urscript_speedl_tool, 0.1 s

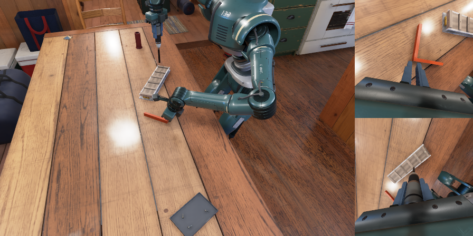R -105 537 1188, 0 100 0, 67 0 74, 30. L -48 747 790, -27 87 41, 47 -26 85, 11. Base. Camera 822, 0 69 72, 100 0 0

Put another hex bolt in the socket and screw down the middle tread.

speedl(in_tool([0.000, 0.000, 0.000, 0.00, 0.00, 0.00]), a=5) # right
rq_move(255) # right
speedl(in_tool([-0.102, -0.178, -0.093, 0.23, -0.14, -0.55]), a=5) # left
rq_move(229) # left
set_base([0.000, 0.000, 0.00])
